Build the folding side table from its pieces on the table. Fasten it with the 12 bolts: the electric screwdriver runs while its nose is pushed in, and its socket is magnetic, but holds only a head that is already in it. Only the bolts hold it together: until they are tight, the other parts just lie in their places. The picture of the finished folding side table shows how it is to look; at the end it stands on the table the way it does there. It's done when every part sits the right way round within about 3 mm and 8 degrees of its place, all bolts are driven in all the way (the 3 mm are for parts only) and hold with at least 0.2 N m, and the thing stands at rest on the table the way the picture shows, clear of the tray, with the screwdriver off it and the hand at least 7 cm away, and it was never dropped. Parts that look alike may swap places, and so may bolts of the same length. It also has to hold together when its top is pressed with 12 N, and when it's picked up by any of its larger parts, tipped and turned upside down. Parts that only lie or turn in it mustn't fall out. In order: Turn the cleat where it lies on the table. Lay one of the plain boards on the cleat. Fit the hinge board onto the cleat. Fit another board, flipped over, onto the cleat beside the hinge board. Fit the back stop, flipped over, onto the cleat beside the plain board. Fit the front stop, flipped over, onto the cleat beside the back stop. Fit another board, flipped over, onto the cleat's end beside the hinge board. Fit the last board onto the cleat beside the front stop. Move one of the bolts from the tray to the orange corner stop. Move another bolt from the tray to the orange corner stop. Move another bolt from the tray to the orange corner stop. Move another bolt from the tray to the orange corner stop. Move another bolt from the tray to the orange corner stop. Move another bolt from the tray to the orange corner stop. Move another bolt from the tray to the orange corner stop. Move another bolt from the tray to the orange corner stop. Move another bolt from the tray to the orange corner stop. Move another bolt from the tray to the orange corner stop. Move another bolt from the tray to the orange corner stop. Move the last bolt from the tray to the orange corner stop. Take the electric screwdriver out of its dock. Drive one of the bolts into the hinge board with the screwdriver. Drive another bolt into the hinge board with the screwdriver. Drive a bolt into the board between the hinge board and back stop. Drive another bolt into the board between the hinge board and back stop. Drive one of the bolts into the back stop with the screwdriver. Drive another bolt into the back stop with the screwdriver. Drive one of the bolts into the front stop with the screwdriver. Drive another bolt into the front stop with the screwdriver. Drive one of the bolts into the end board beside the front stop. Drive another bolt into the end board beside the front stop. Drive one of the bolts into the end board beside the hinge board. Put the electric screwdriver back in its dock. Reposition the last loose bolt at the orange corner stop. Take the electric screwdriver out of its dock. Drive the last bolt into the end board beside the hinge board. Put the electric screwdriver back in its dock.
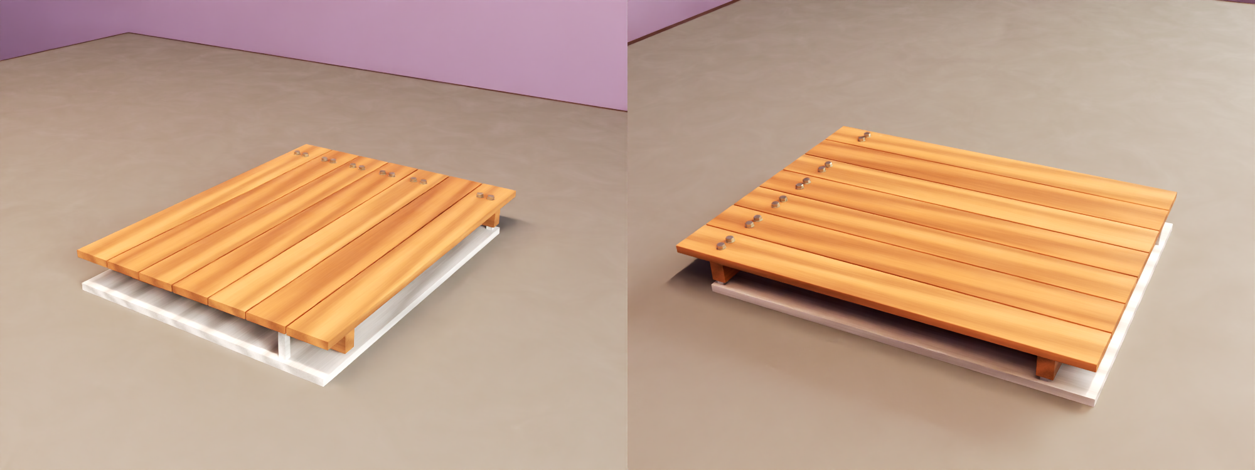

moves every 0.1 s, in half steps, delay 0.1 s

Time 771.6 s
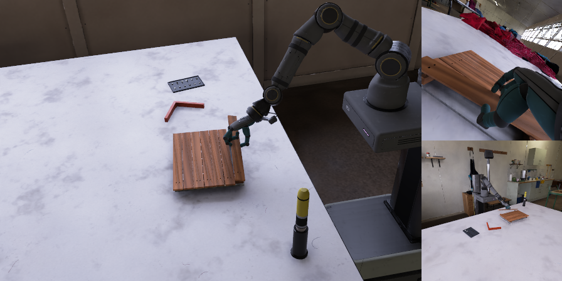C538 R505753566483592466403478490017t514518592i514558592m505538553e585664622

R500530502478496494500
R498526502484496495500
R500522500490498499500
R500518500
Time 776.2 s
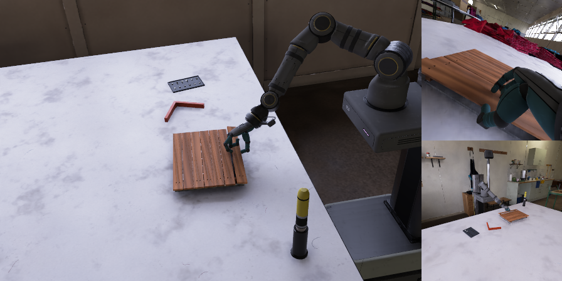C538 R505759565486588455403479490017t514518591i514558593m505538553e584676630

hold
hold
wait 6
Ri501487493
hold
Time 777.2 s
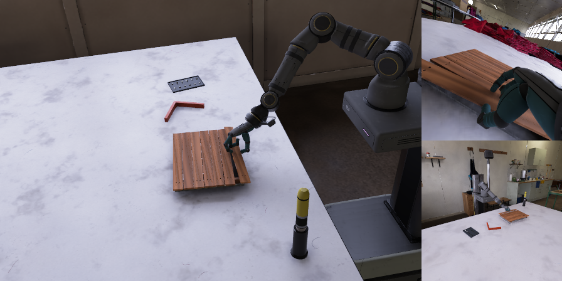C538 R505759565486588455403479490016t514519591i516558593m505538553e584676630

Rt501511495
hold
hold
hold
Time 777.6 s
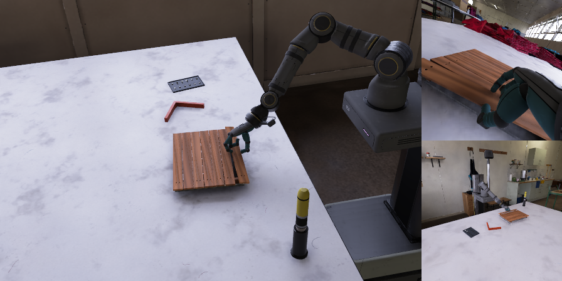C538 R505759565486588455403479490016t514518591i515558593m505538553e584676630

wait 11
Rt501510496
hold
hold
hold
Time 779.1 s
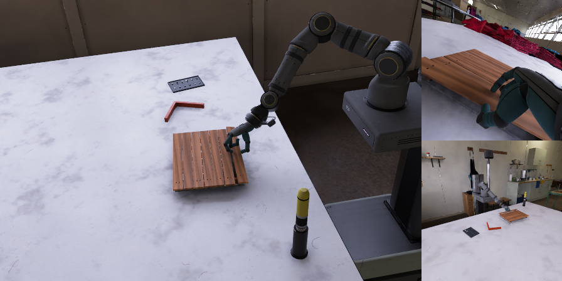C538 R505759565486588455403479490016t515518591i515558593m505538553e584676630

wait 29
Rt501511496
hold
hold
hold
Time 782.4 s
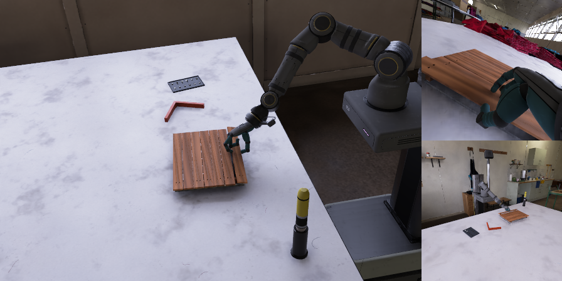C538 R505759565486588455403479490017t515518592i515558593m505538553e584676630

hold
hold
hold
hold
hold
hold
hold
hold
hold
hold
hold
hold
Rt500511495
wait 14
Rt499511495
hold
hold
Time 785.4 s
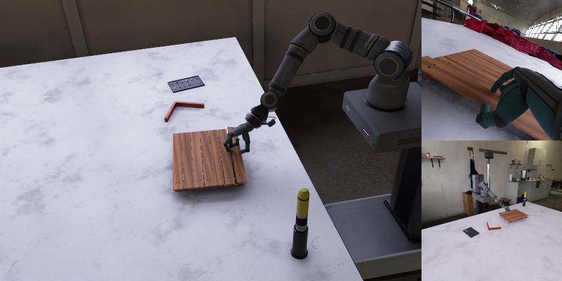C538 R505759565486588455403479490017t515518592i515558592m505538553e584676630

hold
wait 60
Rt501510495
hold
hold
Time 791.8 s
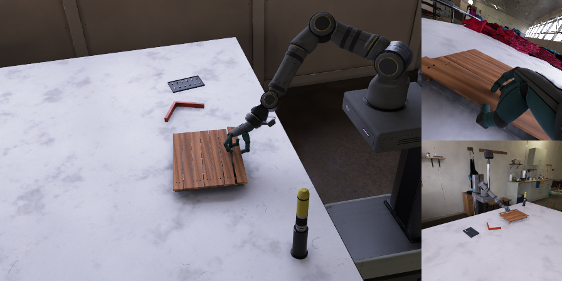C538 R505759565486588455403479490017t515518591i515558592m505538553e584676630

Rt500511496
hold
hold
hold
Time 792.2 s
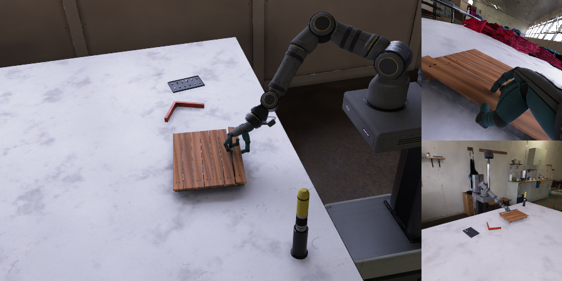C538 R505759565486588455403479490017t516518592i515557592m505538553e584676630

hold
hold
Rt499511495
hold
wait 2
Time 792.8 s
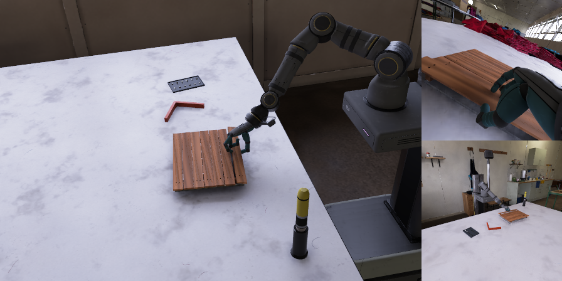C538 R505759565486588455403479490017t515518592i515557592m505538553e584676630

R498498500
hold
R498500500500502500500
hold
R500502500
R500502500
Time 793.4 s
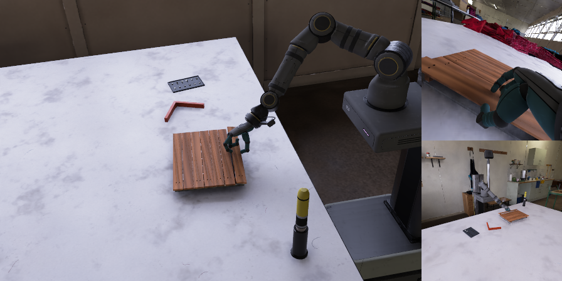C538 R505759565486588455403479491017t515518592i515558592m505538553e584675630

R500502500
R500502500
hold
hold
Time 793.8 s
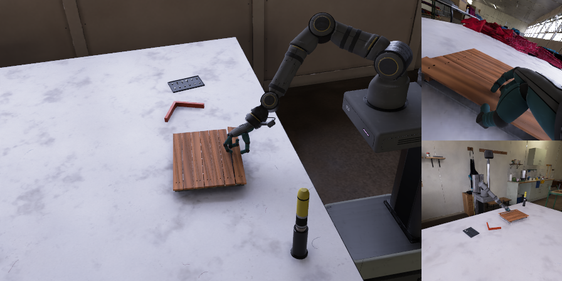C538 R505760565486588455403479491017t515518592i515558592m505538553e584676630

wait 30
Rt500507498i501491496
Rt500502499i500498499
Rt500499500i500501500
Rt500498500i500502500
Rt500497500i500503500
Rt499495499i499507499m500499503
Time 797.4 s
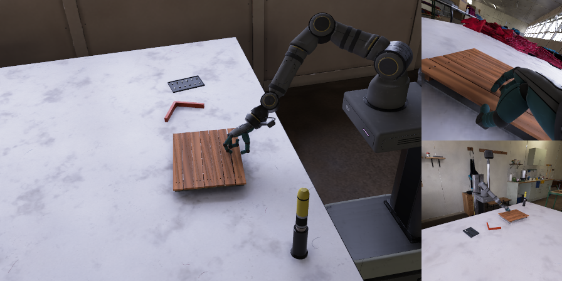C538 R505760565486588455403479491019t515517592i515559592m505538553e584676630

Rt498491501i498511500m500500505
Rt498493501m500500506
Rm500500505
Rm500500504
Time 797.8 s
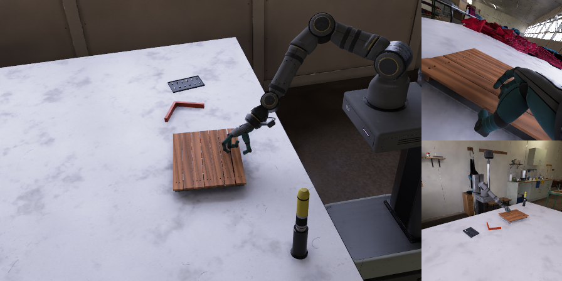C538 R505760565486588455403479491032t513509592i513569592m505537558e584676630

Rm500500503
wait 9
R498496500
R498488500
R498474500
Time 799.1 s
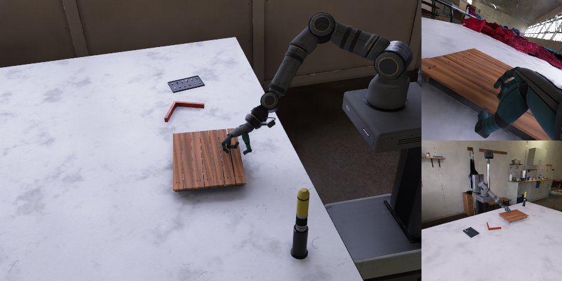C538 R505759565486588455403479491033t513508592i513570592m505537562e584676630

R500460500
R500454500
R500458502
R500468502
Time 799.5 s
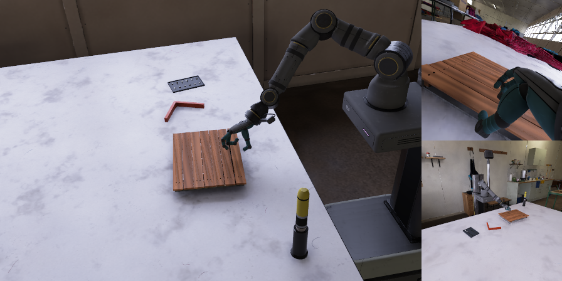C538 R505755565485588455403479491033t513508592i513570592m505537562e585672629

hold
hold
hold
hold
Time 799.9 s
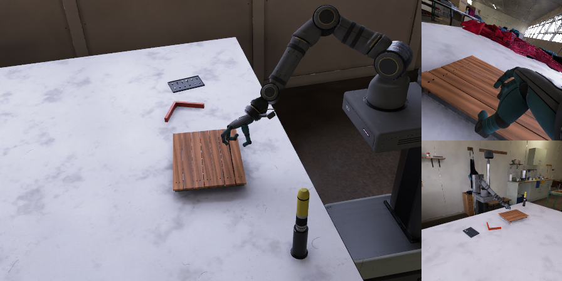C538 R505751565486588455403479491033t513508592i513570592m505537562e586669629

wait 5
Ri499501502
Rt501497506i499506508
Rt501490510i499512511
Rt500485510i501515508
Rt501486505i501511503
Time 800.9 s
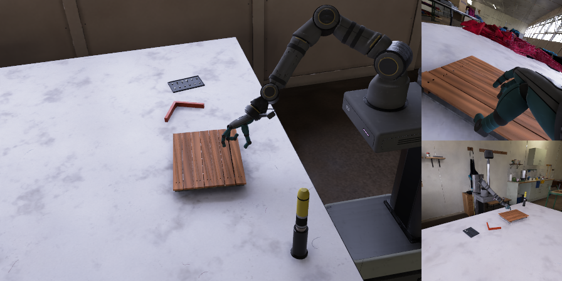C538 R505751566486588455403479491045t514501601i511581603m505537562e586668629

Rt500491501
Rt499496499
hold
hold
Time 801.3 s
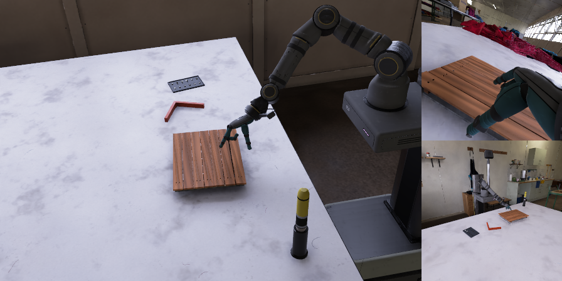C538 R505751566486588455403479491061t513489603i512589604m505537562e586668629

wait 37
Rt500503501i500499500
R501500482506500500500t500509502i500494502
R503500458512502501500t500513501i500489501
R507502427520506501500t500511501i500485501e483456393
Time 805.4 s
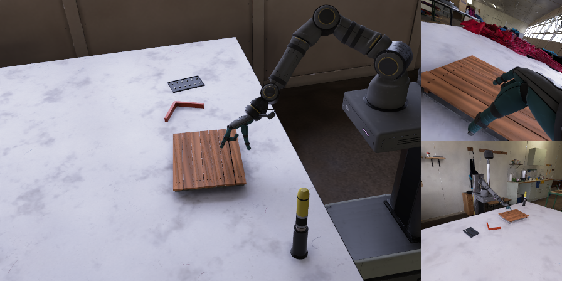C538 R505751565486589456403480491054t513494604i512586605m505537562e586668628

R511502403526508502500t500508500i500489500
R515504393530510504500t500504499i500497500
R515504391530510504500t500503498i500497500
R512508413524508504500t500497500i500495500
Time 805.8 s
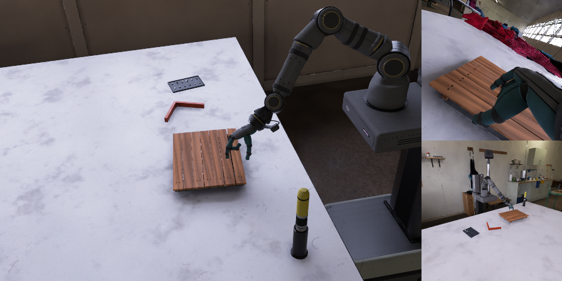C538 R506752551484593469402480492037t513505605i512573606m505537562e583662610

R508516441516506503500t500505500i501487499m500500499
R502524470t501515500i502482498m500500497
R497526488t501520498i502483497
R494522496t500498500i499510501m500500502
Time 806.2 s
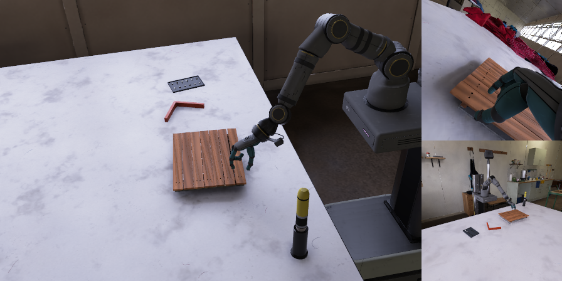C538 R507755542481596477402479493020t513514605i514557604m505537560e584660593

R490512499t499491500
R488506499t499489500
R488502499m500500501
R488500501
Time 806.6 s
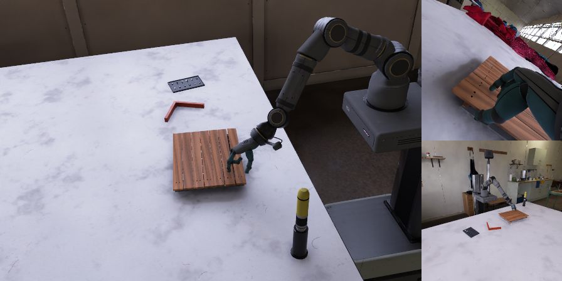C538 R506757541482596478402480493031t512509605i513570606m505537562e583662591

hold
R494498500
hold
hold
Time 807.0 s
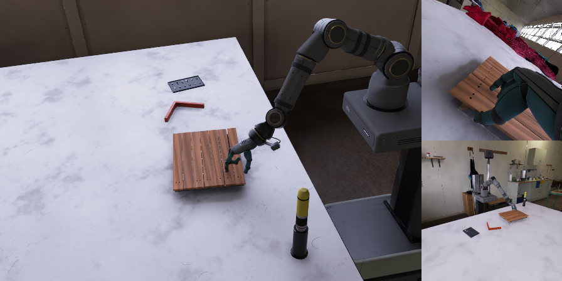C538 R504757541481596478402479493033t512508604i513570606m505537563e582663591

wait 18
R502498502
R508498501
R511492509502500500500
R512486523506502500500
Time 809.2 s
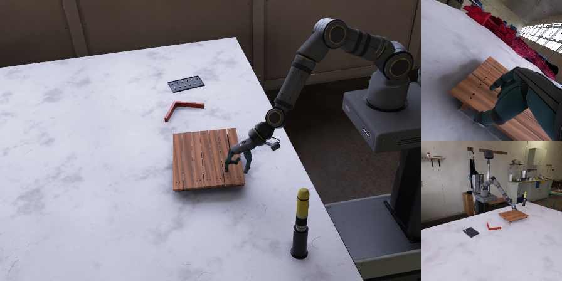C538 R505757541481596478402479493033t512508604i513570606m505537563e583663591

R507482548514502501500
R501486578522504502500
R495492603530506502500
R492496617534508502500e514474505
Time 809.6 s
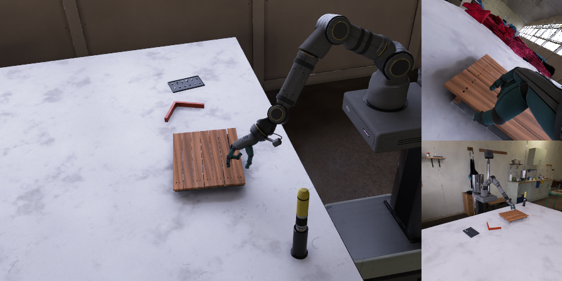C538 R506755547481597483402479493033t512508604i513570606m505537563e585659591

R490498623534508502500
R492498623534508504500
R492500625536508504500
R494500623536508504500
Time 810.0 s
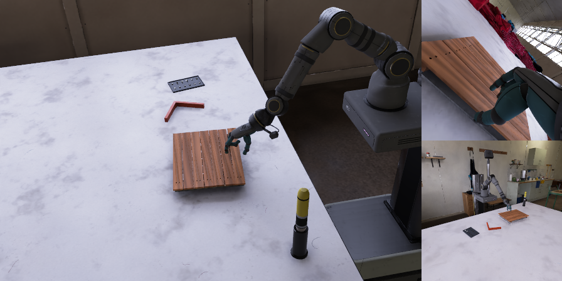C538 R505755568479598503402479493033t512508604i513570606m505537563e587655593

R494500623536508502500
R494502625536508502500
R494504621534508502500
R496506611532506502500
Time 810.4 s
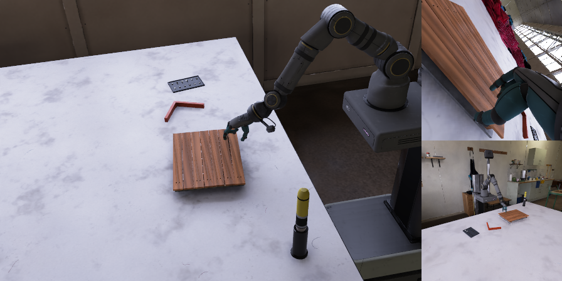C538 R504755585478595520402479493033t512508604i513570606m505537563e588654593

R496508586524506502500
R496512554516504501500
R494514526508502501500
R491510509
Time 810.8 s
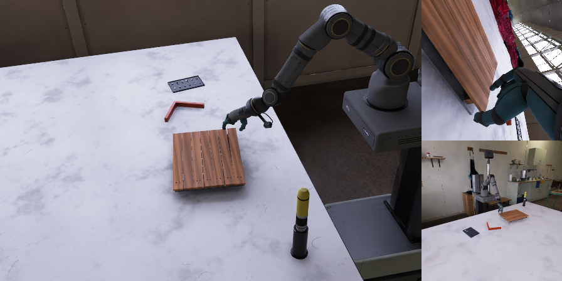C538 R503756601478591535402480493033t512508604i513570606m505537563e586656594

R486506501
R486502499
R486500499
R490498499
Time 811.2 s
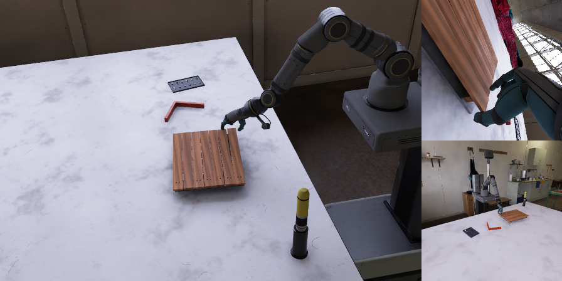C538 R501758601478591536402479493033t512508604i513570606m505537563e585658593

R494498498
hold
hold
hold
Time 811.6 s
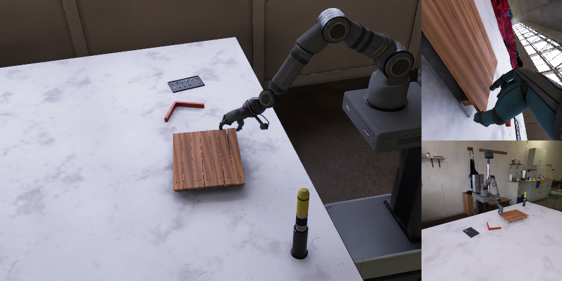C538 R500757601478591536402479493033t512508604i513570606m505537563e585658593

hold
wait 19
R502500500
R504498502
R506490500
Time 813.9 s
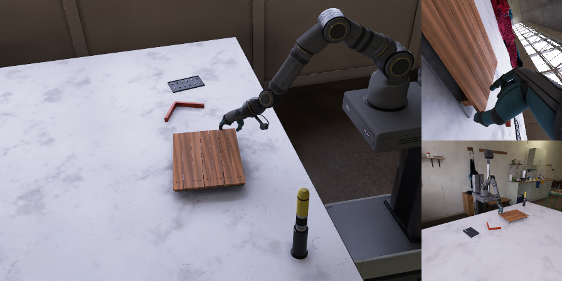C538 R500757601478591536402479493033t512508604i513570606m505537563e585658593

R504476500
R489470489
R470474476
R460486469
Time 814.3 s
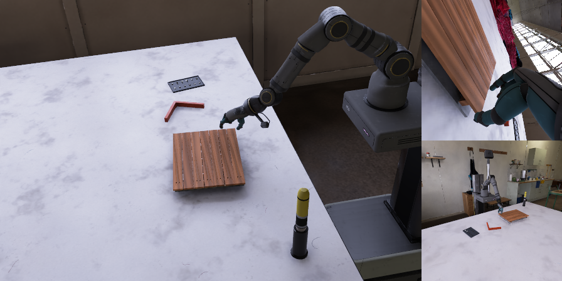C538 R500754600478591536402479493033t512508604i513570606m505537563e586656592

R464500470
R477508480
hold
hold
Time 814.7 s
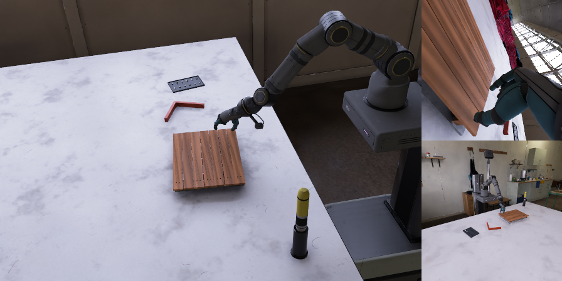C538 R495754596478591536402479493033t512508604i513570606m505537563e585659588

hold
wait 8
R500502500
hold
R500504500
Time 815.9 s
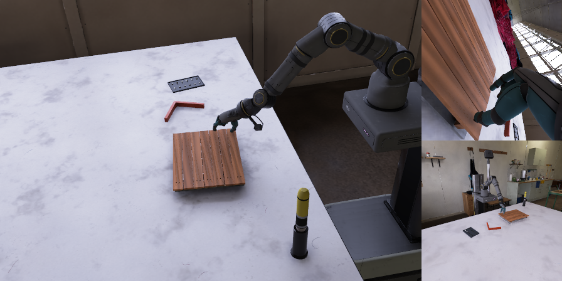C538 R495755596478591536402479493033t512508604i513570606m505537563e585660588

hold
R500504502
hold
hold
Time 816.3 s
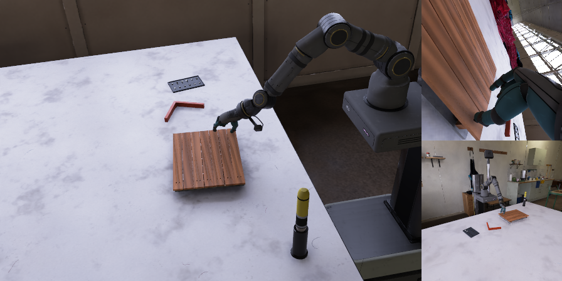C538 R495755596478591536402479493033t512508604i513570606m505537563e585660588

R500504502
hold
Rt501500500
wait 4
Re503506480
hold
hold
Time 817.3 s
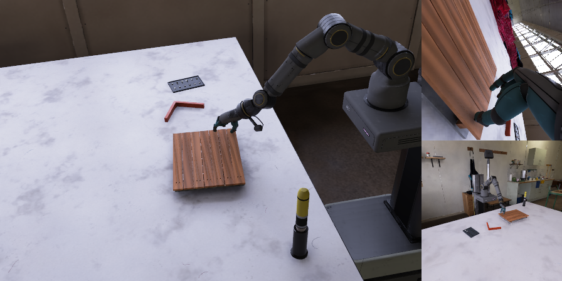C538 R495755596478591536402479493032t512508604i513570606m505537563e585660586

hold
Rt502499501
hold
hold
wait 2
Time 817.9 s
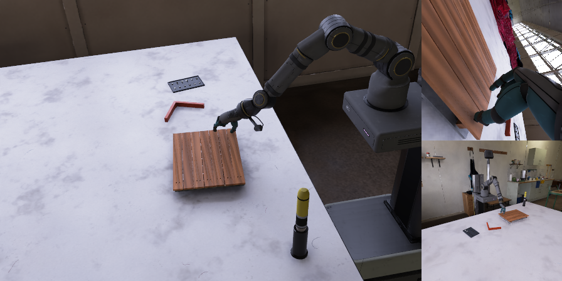C538 R495755596478591536402479493032t512508605i513570606m505537563e585660585

Rt502498500
hold
hold
hold
hold
hold
hold
hold
hold
Rt503498499
hold
hold
hold
hold
hold
Rt502498501
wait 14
R498500500
R498494500
R498484500
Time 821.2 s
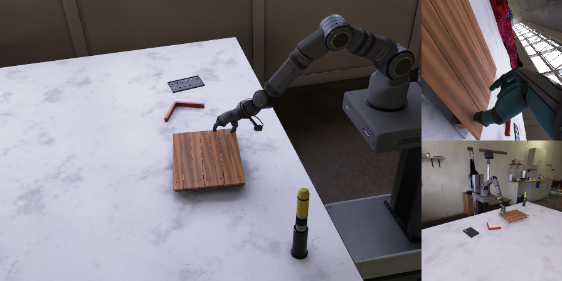C538 R495755596478591536402480493033t513508605i513570606m505537563e585660585

R498476500
R500472502t499500500
R500476502t498501500
R500484500
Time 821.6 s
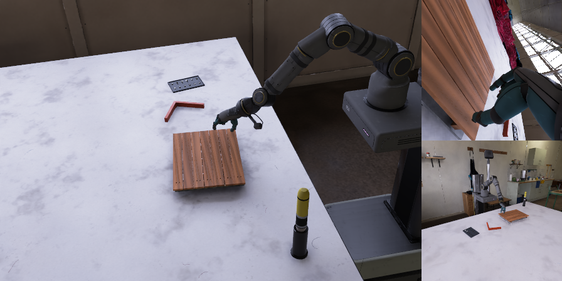C538 R495752596478591536402479493034t514507605i513570606m505537563e587658585

Rt499501500
hold
hold
R500498502
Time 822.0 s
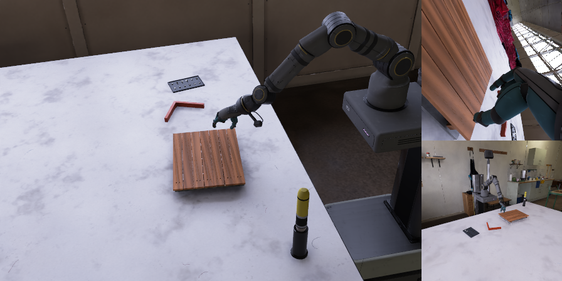C538 R495750596478591536402479493033t513507605i513570606m505537563e587658585

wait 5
B500499500
B502494500
B504486500
B506478500
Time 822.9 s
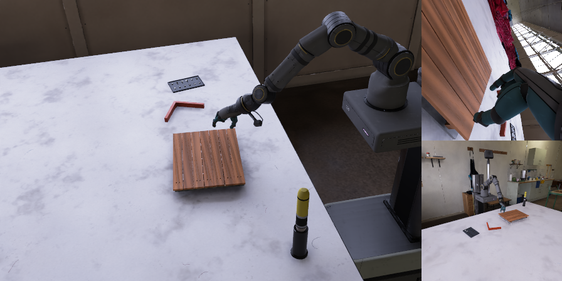C538 R494750597478591536402479493033t513507605i513570606m505537563e587658585

B508471500
B510463501
B512456501
B513449501
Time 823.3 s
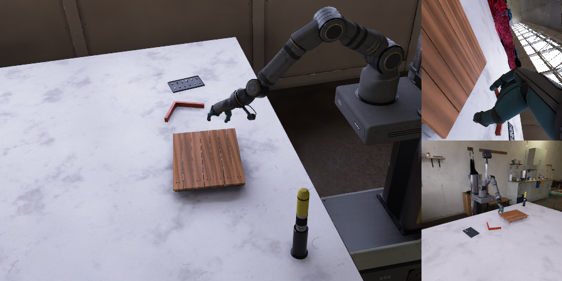C538 R489750608478591536402479492033t513507605i513570606m505537563e582658596

B515444500
B517439501
B518434501
B519430501
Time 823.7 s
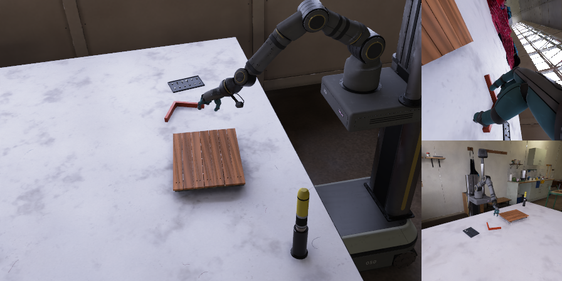C538 R479750629478591536403479492033t513507605i513570606m505537563e572658616

B520428500
B520426501
B520425501
B520425501
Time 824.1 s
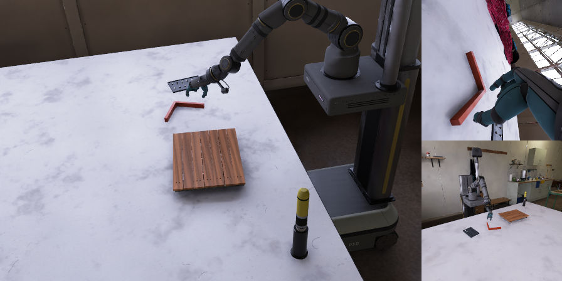C538 R466750656478591536402479492033t513507605i513570606m505537563e560658643

B520426501
B520427501
B519429501
B518433501
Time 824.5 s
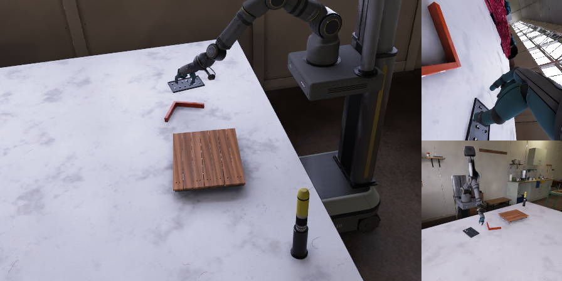C538 R453750684478591536403479492033t513507605i513570606m505537563e547658670

B517437501
B516442500
B515447500
B513454500
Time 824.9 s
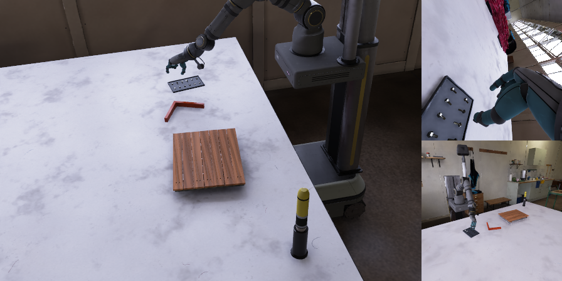C538 R441750710478591536403479492033t513507605i513570606m505537563e533658699

B511461501
B508468501
B506476500
B504484500
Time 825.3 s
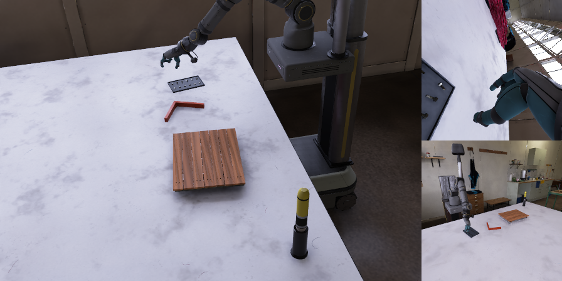C538 R435751721478591536403479491033t513507605i513570606m505537563e528658710

B503492500
hold
hold
hold
